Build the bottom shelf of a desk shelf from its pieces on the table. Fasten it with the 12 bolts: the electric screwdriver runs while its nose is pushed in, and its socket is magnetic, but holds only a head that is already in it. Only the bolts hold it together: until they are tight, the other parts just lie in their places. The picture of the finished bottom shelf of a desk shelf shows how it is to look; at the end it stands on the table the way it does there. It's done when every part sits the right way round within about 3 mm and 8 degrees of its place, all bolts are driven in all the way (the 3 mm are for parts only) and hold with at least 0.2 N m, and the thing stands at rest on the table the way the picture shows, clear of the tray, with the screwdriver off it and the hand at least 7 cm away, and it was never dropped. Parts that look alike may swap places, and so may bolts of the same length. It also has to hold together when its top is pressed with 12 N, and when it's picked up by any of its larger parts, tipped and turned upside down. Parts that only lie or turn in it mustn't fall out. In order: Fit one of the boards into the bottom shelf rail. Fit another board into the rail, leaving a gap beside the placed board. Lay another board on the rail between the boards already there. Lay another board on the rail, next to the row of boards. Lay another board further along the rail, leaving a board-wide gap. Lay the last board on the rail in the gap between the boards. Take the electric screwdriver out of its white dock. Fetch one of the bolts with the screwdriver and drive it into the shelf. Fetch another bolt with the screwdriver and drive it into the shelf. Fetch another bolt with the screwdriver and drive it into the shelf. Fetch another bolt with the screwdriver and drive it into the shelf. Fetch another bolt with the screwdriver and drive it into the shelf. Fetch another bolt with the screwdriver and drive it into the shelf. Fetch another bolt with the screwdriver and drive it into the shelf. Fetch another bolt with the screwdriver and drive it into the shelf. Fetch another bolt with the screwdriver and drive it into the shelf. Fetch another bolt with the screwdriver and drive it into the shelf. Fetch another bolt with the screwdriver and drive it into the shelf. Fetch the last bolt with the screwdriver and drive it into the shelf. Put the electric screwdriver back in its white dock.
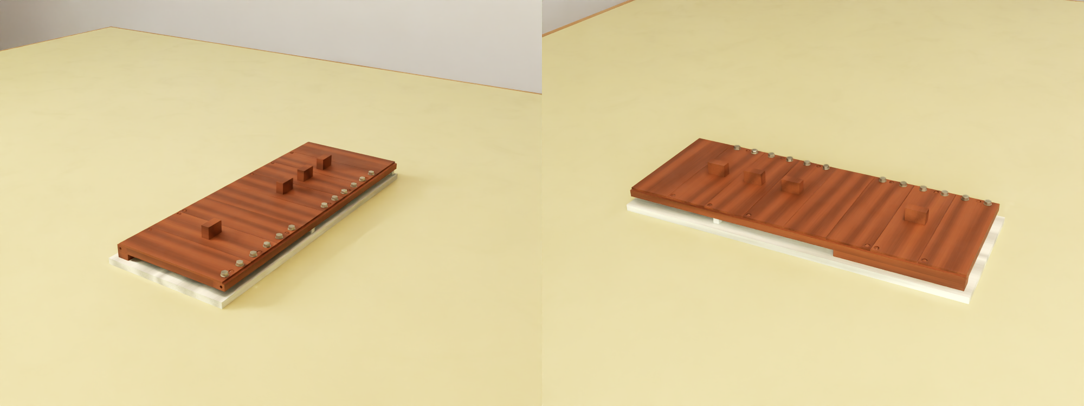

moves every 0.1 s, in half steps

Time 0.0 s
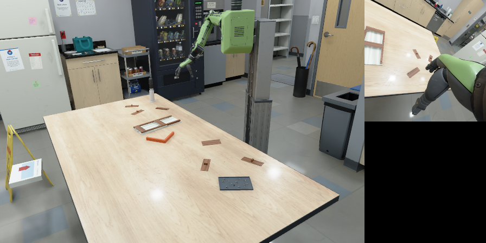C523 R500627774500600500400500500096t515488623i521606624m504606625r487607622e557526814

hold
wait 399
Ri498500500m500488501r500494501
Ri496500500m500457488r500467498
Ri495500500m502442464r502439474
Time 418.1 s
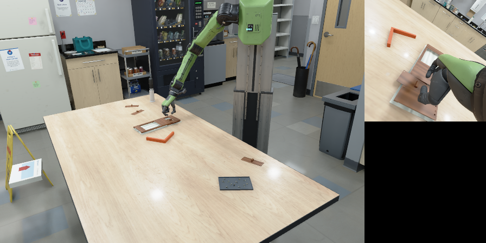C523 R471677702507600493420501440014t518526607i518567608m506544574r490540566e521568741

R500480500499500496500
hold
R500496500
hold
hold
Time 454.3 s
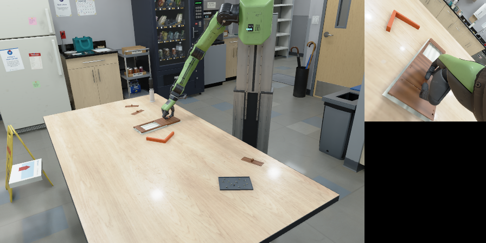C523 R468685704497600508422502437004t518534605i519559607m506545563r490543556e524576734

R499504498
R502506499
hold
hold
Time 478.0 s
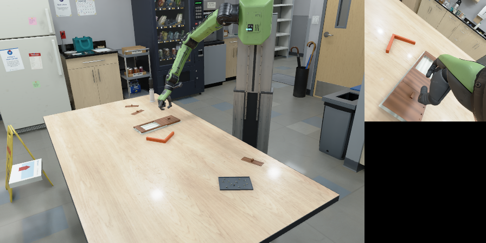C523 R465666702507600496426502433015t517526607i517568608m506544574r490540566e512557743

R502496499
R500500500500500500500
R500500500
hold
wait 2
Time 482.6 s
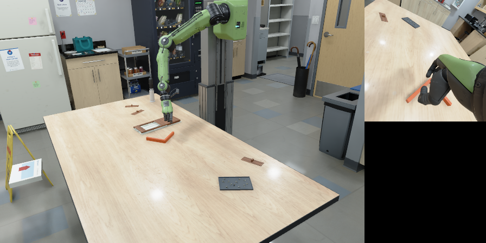C523 R474666647509600503505502400015t517526607i517568608m506544574r490540566e473557706

B428500500
B426500500
B425500501
B424500501
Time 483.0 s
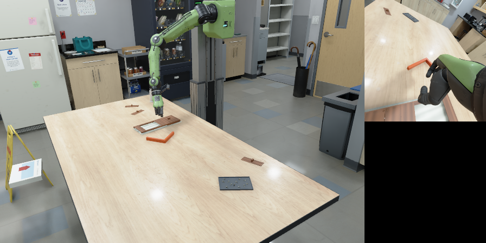C523 R460666670509600503506502400015t517526607i517568608m506544574r490540566e458557733

B423500500
B422500500
B422500500
B422500500
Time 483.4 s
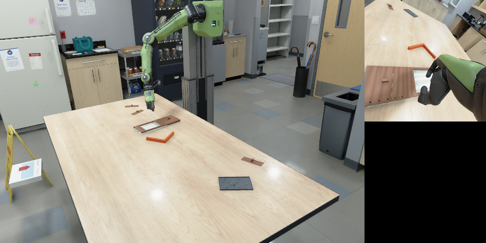C523 R441666702509600503506502400015t517526607i517568608m506544574r490540566e441557761

B424500500
B425500500
B427500500
B428500500
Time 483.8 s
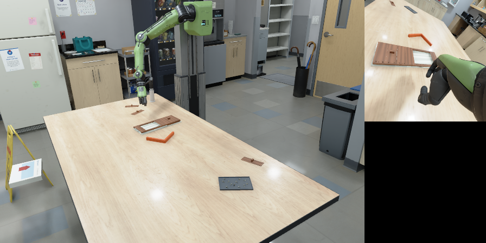C523 R425666729509600503506502400015t517526607i517568608m506544574r490540566e425557788

B430500500
B432500500
B435500500
B439500500
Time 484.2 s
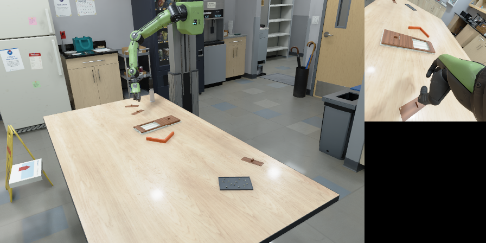C523 R411666753509600503506502400015t517526607i517568608m506544574r490540566e410557813

B442500501
B445500501
B449500500
B453500500
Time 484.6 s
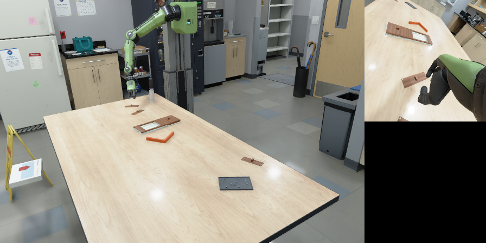C523 R399666772509600503506502400015t517526607i517568608m506544574r490540566e398557833

B458500500
B462500500
B467500500
B472500500
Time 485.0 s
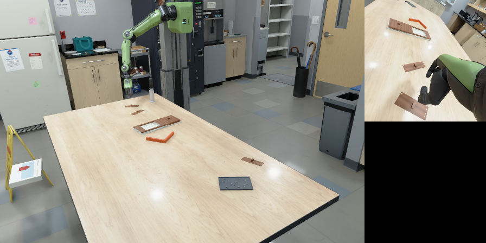C523 R391666786509600503506502400015t517526607i517568608m506544574r490540566e390557847

B477500500
B482500500
B487500500
B492500500
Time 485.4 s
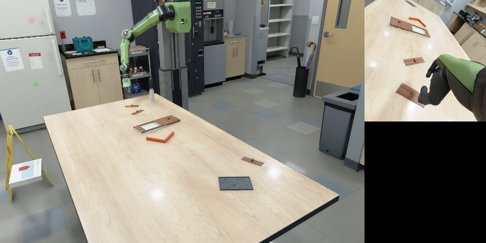C523 R388666792509600503506502400015t517526607i517568608m506544574r490540566e385557854

hold
hold
hold
hold
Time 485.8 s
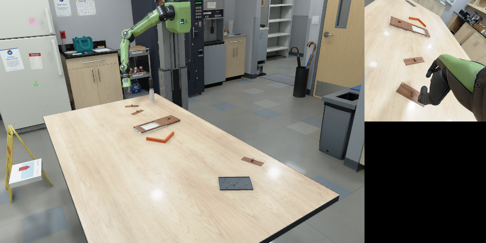C523 R388666792509600503506502400015t517526607i517568608m506544574r490540566e385557854

hold
hold
hold
hold
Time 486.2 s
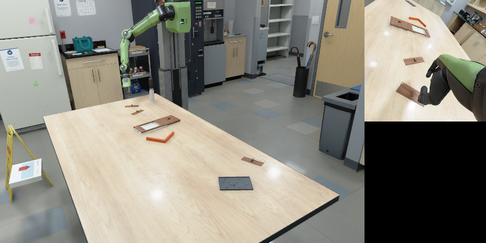C523 R388666792509600503506502400015t517526607i517568608m506544574r490540566e385557854

hold
hold
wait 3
R500508500
R500522500e500522500
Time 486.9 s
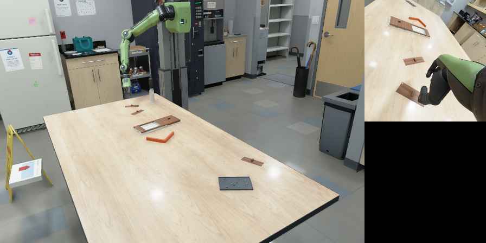C523 R388666792508600502506502400015t517526607i517568608m506544574r490540566e385557855

R500540500e498538497
R500552497e496550495
R500554497e498552497
R502548499e495546496
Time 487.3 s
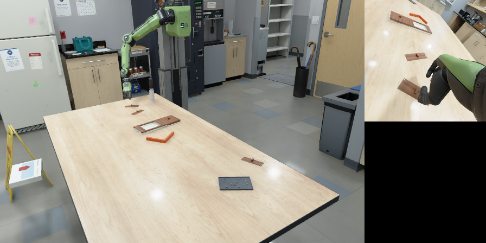C523 R388676792508600502505502400015t517526607i517568608m506544574r490540566e386567855

R502536499e494534495
R500518500
hold
hold
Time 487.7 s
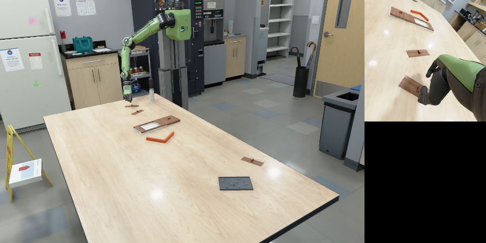C523 R388681792508600503506502400015t517526607i517568608m506544574r490540566e385572854

R501500502
hold
hold
hold
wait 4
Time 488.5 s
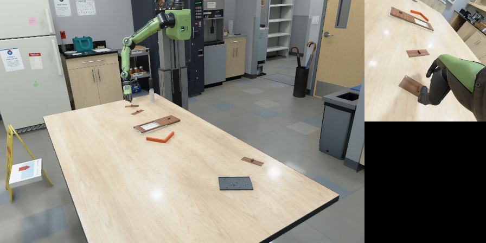C523 R388681792509600502506502400015t517526607i517568608m506544574r490540566e385572854

hold
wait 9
R500510503500502503500
R496532508498504507500
R497546510496504511500
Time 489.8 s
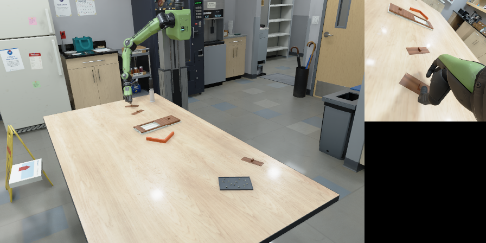C523 R387685793505600501504501400015t517526607i517568608m506544574r490540566e387575856

R499540506497504510500
R501526502498502507500
R500516500
R502512499500500503500
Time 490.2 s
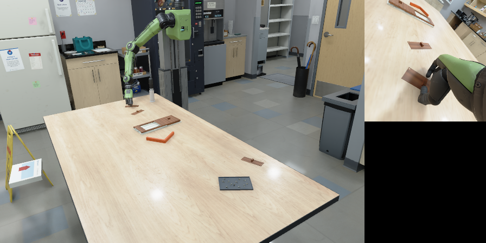C523 R387690793501600500503500400015t517526607i517568608m506544574r490540566e391582858

R500508500
R502504499
R502502499
hold
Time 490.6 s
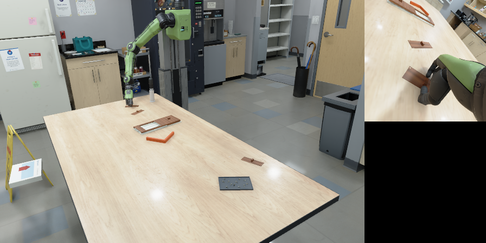C523 R387691793500600499502499400015t517526607i517568608m506544574r490540566e392583858

hold
Rt500501500i500499500
Rt500504499i500497499m500500499r500500499
Rt501507498i501494498m500500497r500500497
Rt501508497i501493497
Rt501506498i501494498m500500497r500500497
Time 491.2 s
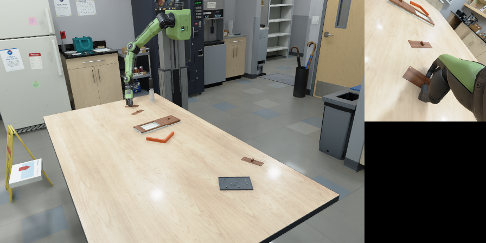C523 R387691793500600499502499400007t518532605i518563606m506544571r490540564e393583858

Rt501504499m500500497r500500497
Rt500504499i500496499m500500497
Rt500505499i501495499m500500497r500500497
Rt500506498i501494498m500500497r500501497
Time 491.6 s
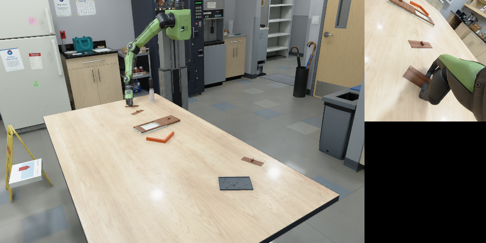C523 R387691793500600499502499400005t518533605i518562606m507544568r490540561e393583858

Ri501493498m500500497
Rm500500497r500501497
Rt500506497r500501498
R500500500m500501498
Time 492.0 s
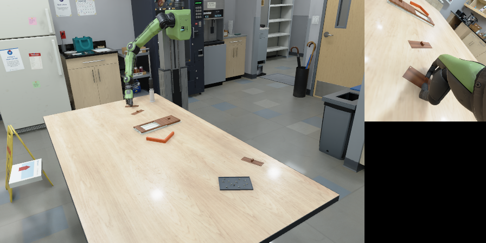C523 R387691793500600499502499400005t518533606i518562607m507544564r490541557e392583858

R500498500r500501499
R498494501r500501499
R498490501500500497500r500501499
R500486500502500496500
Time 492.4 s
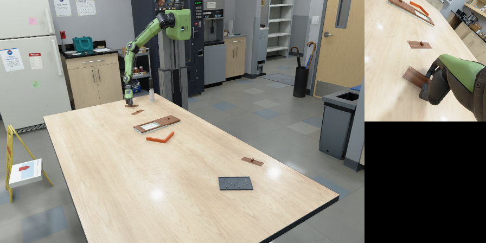C523 R387690793501600500502500400005t518533606i518562607m507545563r490543556e392582857

R500482500502498496500
R500476500502498493500
R502470499504498492500
R501474502504498492500
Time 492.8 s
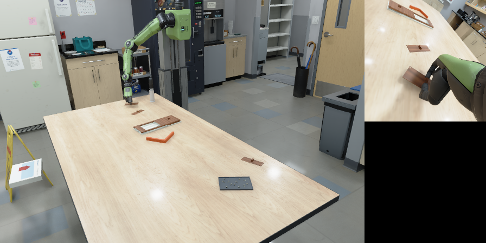C523 R387685793505600501503501400005t517533606i518562607m507545563r490543556e388577857

R501486502
hold
hold
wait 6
Rt501506498
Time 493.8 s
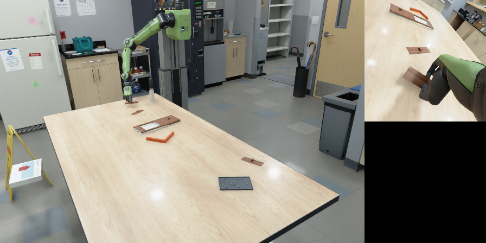C523 R387683793507600502504502400005t517533606i518562607m507545563r490543556e387575856

hold
hold
Rt500507497i501492496
hold
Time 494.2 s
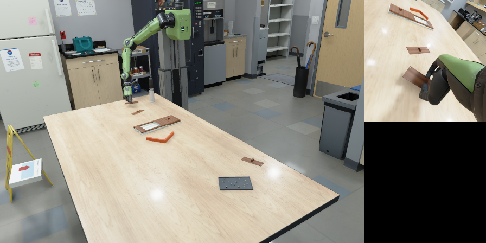C523 R387683793507600502504502400005t518533606i518562607m507545563r490543556e387575856

hold
hold
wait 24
Rt501507498
hold
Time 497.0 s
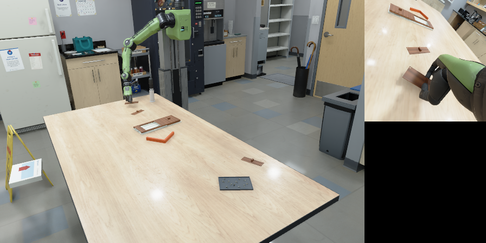C523 R387683793507600502504502400005t518533606i518562607m507545563r490543556e387575856

hold
hold
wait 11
Rt500507497
hold
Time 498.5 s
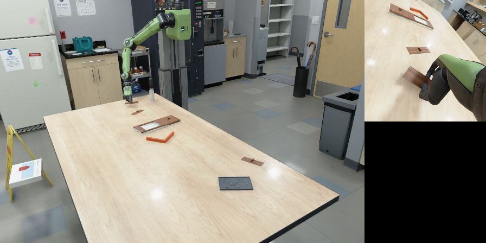C523 R387683793507600502504502400005t518533606i518562607m507545563r490543556e387575856

hold
hold
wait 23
R502494499
R500484497504498499500
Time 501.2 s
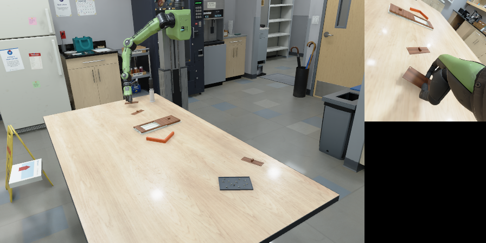C523 R387683793507600502504502400005t517533606i518562607m507545563r490543556e386574856

R499472498506498498500
R499466498509498498500
R505476496508502501500
R512496493504508505500
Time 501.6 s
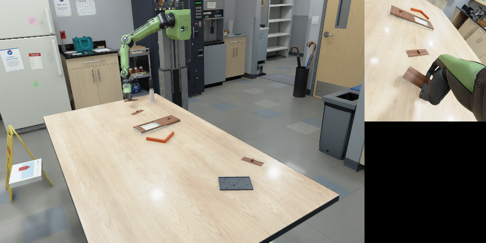C523 R387677793508599507505506400005t517533606i518562607m507545563r490543556e383567852

R516508478498518507500
R519510452493526508500
R521504436491530507500
R521502433491530507500
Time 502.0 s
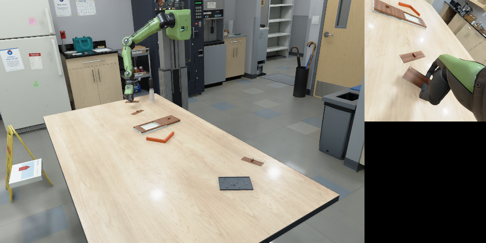C523 R391679784503600502487502401005t517533606i518562607m507545563r490543556e386572852

R521500436491532507500
R523500442492534506500
R523496444494534505500
R522496447495532504500
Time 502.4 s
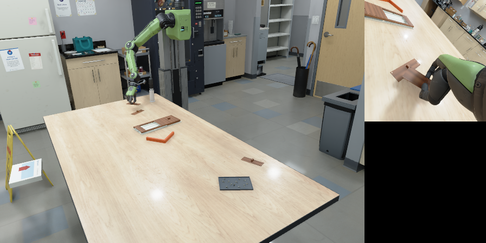C523 R395679772499600496464496407005t517533606i518562607m507545563r490543556e392581849

R524494449494532502500
R526492452496534501500
R526488455498534501500
R527484456498534501500
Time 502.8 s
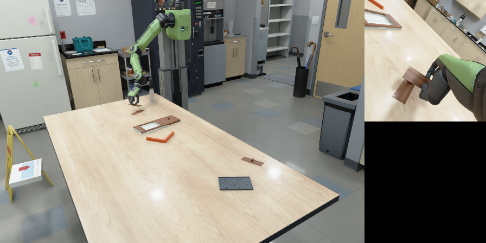C523 R401677762497600494443493418005t517533606i518562607m507545563r490543556e399589844

R528482458500534500500
R526478459500534500500
R525478463500530500500
R519480470500524500500
